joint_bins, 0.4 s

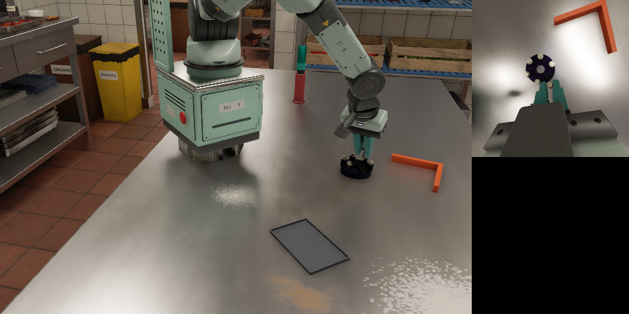R joints 107 62 49 118 -51 25 -51, 226 -383 853, 35 15 -93, 40 -92 0, 13. Camera -540 -1012 1318, 47 76 -46, 85 -53 0

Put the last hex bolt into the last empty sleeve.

117 137 114 128 122 105 138 1
